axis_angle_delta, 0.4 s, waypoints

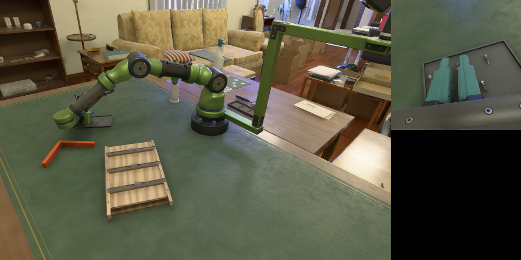R 397 -344 794, -58 -68 -44, -76 65 0, 13. Camera 721 629 1331, -60 -60 -53, -73 69 5

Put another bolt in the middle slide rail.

position: -0.7 -0.7 -1.2; rotation: 0.37 -0.08 -0.93 0.1
